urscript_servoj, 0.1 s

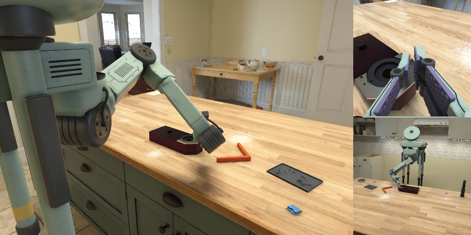R joints -32 110 123 127 141 110 -143, 741 42 849, 69 67 -28, 70 -72 0, 6. Torso joints 620. Base. Camera -4 -515 1222, 69 65 -32, 68 -73 -1
servoj([-0.5640, 1.9148, 2.1519, 2.2103, 2.4529, 1.9281, -2.4876])
rq_move(242)
set_torso([0.620])
set_base([0.000, 0.000, 0.0000])

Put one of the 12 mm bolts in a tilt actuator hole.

servoj([-0.7569, 1.9743, 1.9764, 2.2941, 2.3341, 1.7211, -2.3470])
rq_move(254)
set_torso([0.618])
